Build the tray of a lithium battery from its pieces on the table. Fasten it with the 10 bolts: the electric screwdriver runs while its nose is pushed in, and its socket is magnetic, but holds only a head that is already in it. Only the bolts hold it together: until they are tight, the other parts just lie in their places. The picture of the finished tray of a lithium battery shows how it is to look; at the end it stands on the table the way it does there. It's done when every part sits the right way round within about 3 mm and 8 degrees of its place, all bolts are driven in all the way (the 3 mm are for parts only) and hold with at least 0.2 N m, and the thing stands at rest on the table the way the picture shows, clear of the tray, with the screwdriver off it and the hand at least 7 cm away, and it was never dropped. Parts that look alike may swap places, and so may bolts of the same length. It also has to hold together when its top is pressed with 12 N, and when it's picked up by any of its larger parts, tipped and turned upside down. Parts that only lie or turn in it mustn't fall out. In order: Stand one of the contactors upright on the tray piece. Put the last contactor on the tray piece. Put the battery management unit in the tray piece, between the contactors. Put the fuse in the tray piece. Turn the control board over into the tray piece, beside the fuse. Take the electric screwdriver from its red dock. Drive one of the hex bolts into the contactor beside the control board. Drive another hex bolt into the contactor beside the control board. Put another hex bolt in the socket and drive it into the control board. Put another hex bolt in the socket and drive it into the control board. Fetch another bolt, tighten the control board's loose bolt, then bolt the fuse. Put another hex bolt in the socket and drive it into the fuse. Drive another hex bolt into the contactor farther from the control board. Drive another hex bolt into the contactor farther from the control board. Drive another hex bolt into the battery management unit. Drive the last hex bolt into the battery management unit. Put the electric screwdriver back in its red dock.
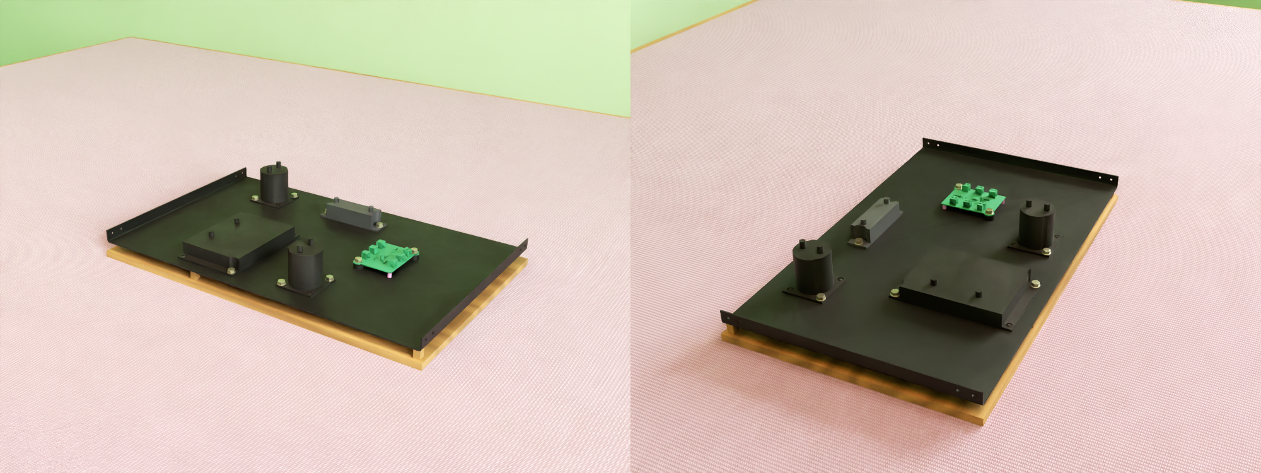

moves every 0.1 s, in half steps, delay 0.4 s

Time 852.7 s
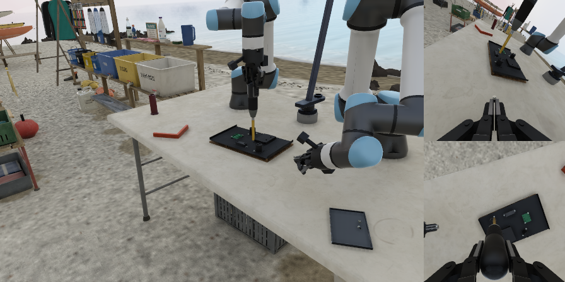C525 R530582531500600500461500592036 L561627480464544583574459554002

L481496566518502543500
L486496542511500528508
L493498520505500514500
hold
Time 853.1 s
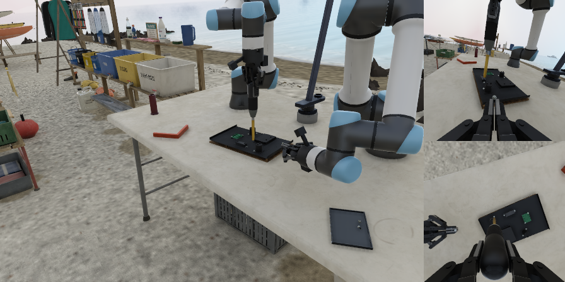C525 R530582531500600500461500592036 L554625499462513591591487540002

L500502500502500501500
hold
hold
hold
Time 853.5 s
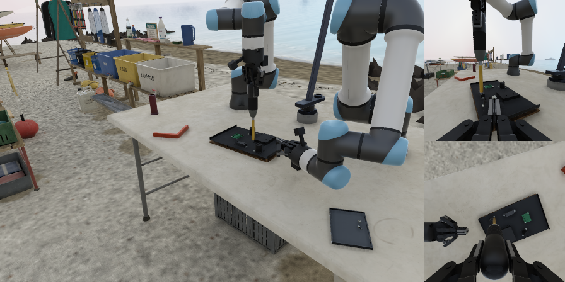C525 R530582531500600500461500592036 L552624507461500592592500539002

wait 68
R504494495
R515482484
R531468468
R547456450
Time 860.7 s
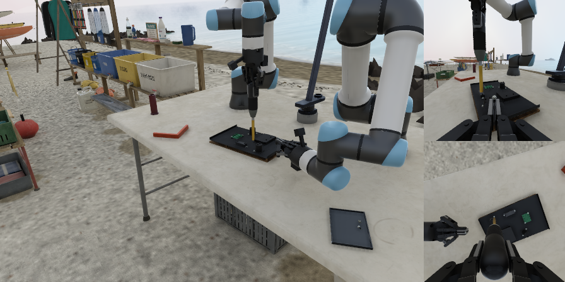C525 R530582531500600500461500592036 L552624507461499592592500539003

R557450440
R559448437
R555452443
R547466453
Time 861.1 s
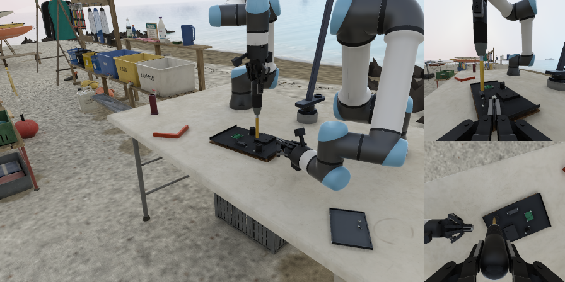C525 R535577526500600500461500592036 L552624507461499592592500539003

R535484463
R520504480
R506514492
R501514498
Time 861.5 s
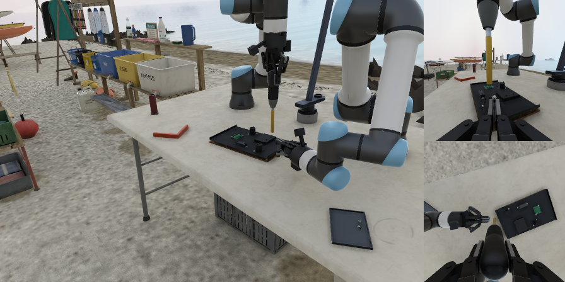C525 R548567513500600500461500592036 L552624507461499592592500539003

R497508500
hold
L500498500
hold
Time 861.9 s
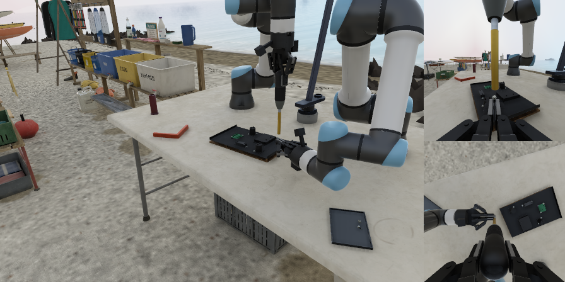C525 R551568509500600500461500592036 L552624507461499592592500539003

hold
hold
hold
hold
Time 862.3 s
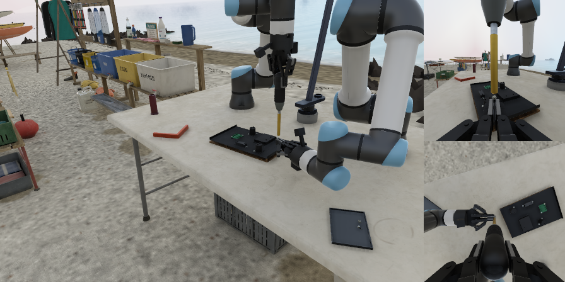C525 R551569509500600500461500592036 L552624507461499592592500539003

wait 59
R501500498
R501504498
R503506500
R500506500
R500506500
R500506500
hold
R500504500 L500500500
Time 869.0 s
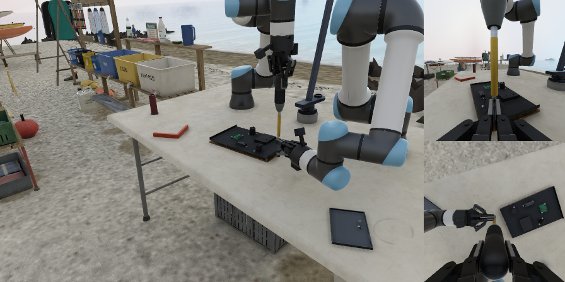C525 R551570509500600500461500592036 L552624507461499592592500539003

hold
hold
hold
hold
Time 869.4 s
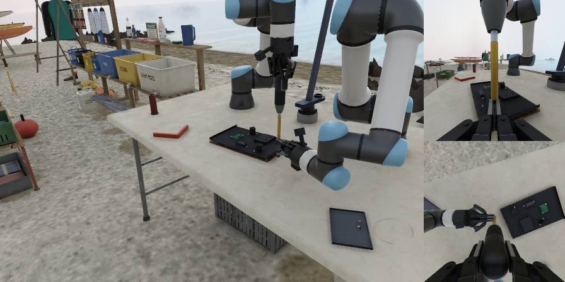C525 R551571509500600500461500592036 L552624507461499592592500539003

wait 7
R500498503
R499494504
L500498500
R499496502
R499502502
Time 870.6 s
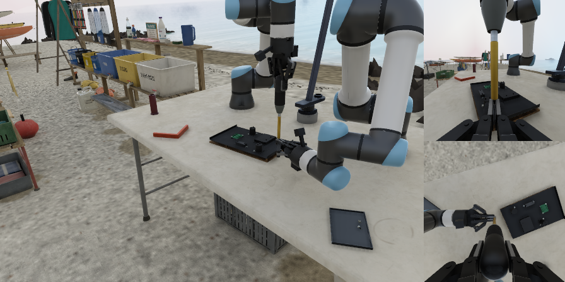C525 R551571509500600500461500592036 L552624507461499592592500539003

R500506500
R500508500
R500508500
R500508500
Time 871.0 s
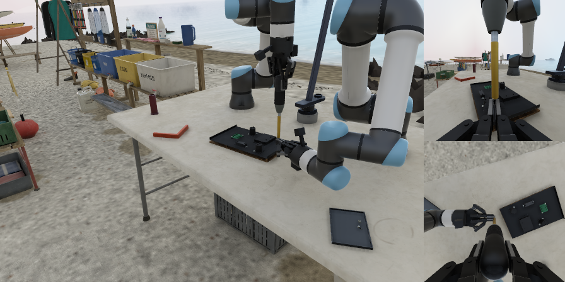C525 R551571510500600500461500592036 L552624507461499592592500539003

R500508500
R500508500
hold
hold
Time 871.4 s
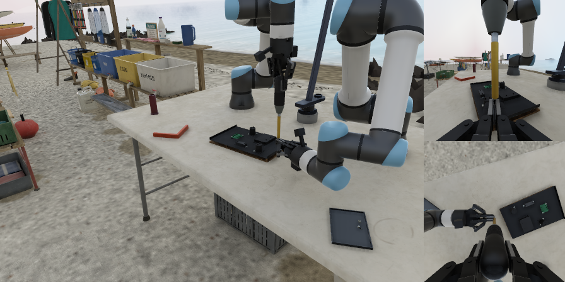C525 R551572510500600500461500592036 L552624507461500592592500539003

hold
R500504500
R500500500
R500498500
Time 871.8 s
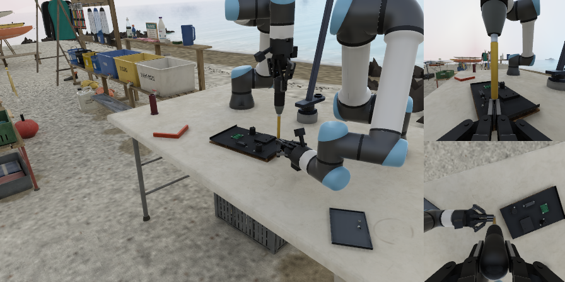C525 R551572510500600500461500592036 L552624507461500592592500539003

R502498501
R500498500
hold
hold
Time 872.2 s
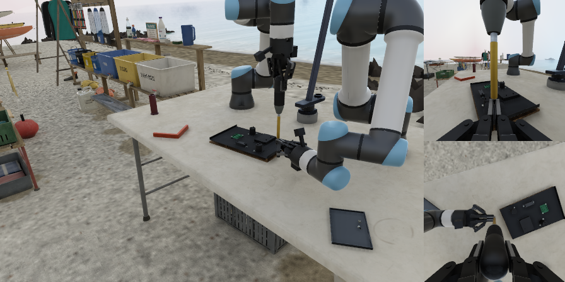C525 R551572510500600500461500592036 L552624507461500592592500539003

hold
hold
hold
hold
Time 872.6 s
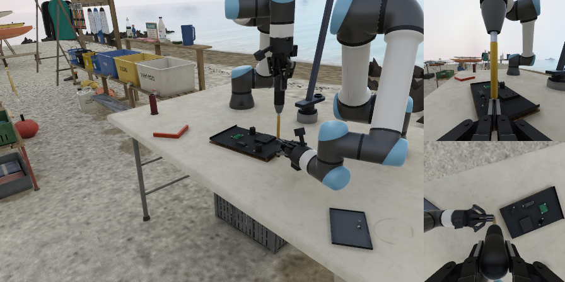C525 R551571510500600500461500592036 L552624507461499592592501539003

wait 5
R500496500
R500492500
R500486500
R500484500
R500486500
R500490500
hold
hold
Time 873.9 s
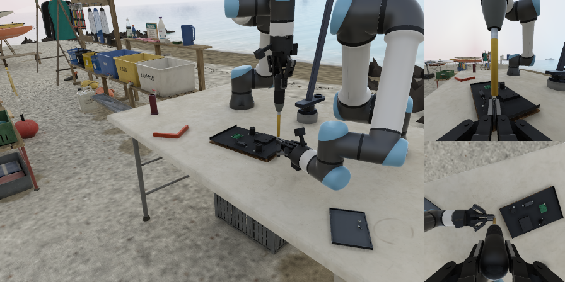C525 R551570510500600500461500592036 L552624507461499592592500539003

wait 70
R501502498
R502504497
R501508496
R501506496
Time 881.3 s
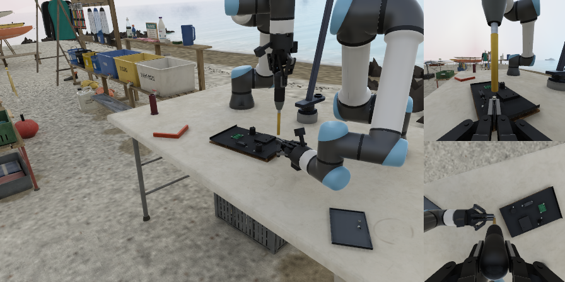C525 R551568510500600500461500592036 L552624507461499592592500539003

R501508498
R501506498
R501504498
R500504500
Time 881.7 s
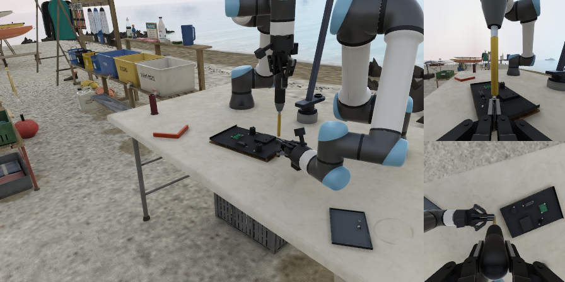C525 R551570509500600500461500592036 L552624507461499592592500539003

hold
hold
hold
hold
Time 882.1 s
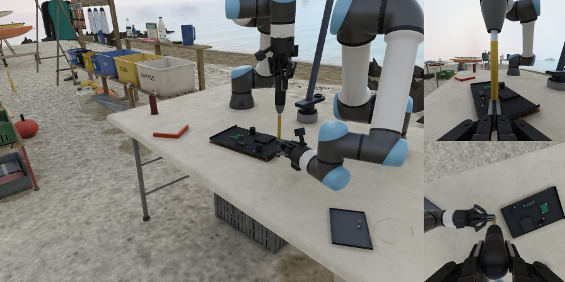C525 R551571509500600500461500592036 L552624507461499592592500539003

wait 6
R498500503
R497498508
R497498508
hold
R499502502
R500506500
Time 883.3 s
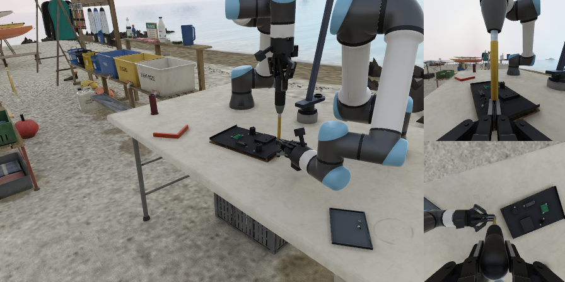C525 R551571509500600500461500592036 L552624507461500592592500539003

R500508500
R500510500
R500508500
R500508500
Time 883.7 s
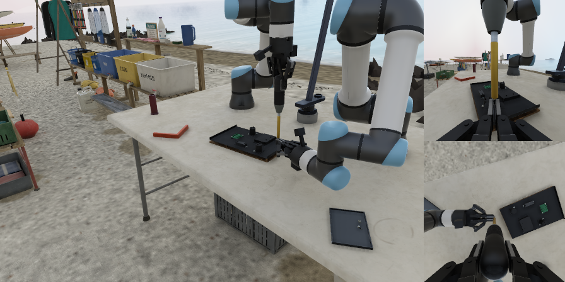C525 R551571510500600500461500592036 L552624507461499592592500539003

hold
R500506500
hold
hold
